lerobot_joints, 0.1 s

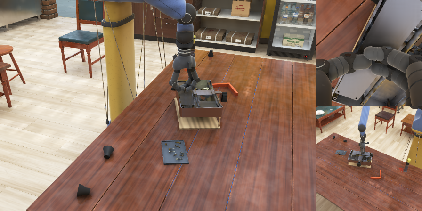R joints 76 83 -109 104 -57 -12 62, 521 -665 118, 3 -3 -100, 68 73 0, 0, tips 0 -8 156, 15 1 157, -15 14 161. Torso joints 899. Base. Camera 843 -1934 757, -29 82 -48, 94 34 1
{"j1.pos": 75.8, "j2.pos": 82.5, "j3.pos": -108.9, "j4.pos": 104.3, "j5.pos": -56.9, "j6.pos": -12.4, "j7.pos": 62.1, "grip.pos": 0, "thumb_x.pos": 0.0, "thumb_y.pos": -7.7, "thumb_z.pos": 156.4, "index_x.pos": 15.2, "index_y.pos": 0.8, "index_z.pos": 156.7, "middle_x.pos": -15.2, "middle_y.pos": 13.8, "middle_z.pos": 161.1, "t1.pos": 898.7, "forward.pos": 0.0, "left.pos": 0.0, "turn_left.pos": 0.0}

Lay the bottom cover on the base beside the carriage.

{"j1.pos": 75.5, "j2.pos": 82.0, "j3.pos": -109.1, "j4.pos": 103.9, "j5.pos": -57.0, "j6.pos": -12.3, "j7.pos": 61.7, "grip.pos": 0, "thumb_x.pos": 0.0, "thumb_y.pos": -2.8, "thumb_z.pos": 154.2, "index_x.pos": 15.2, "index_y.pos": 4.1, "index_z.pos": 157.2, "middle_x.pos": -15.2, "middle_y.pos": 3.3, "middle_z.pos": 157.3, "t1.pos": 898.3, "forward.pos": 0.0, "left.pos": 0.0, "turn_left.pos": 0.0}
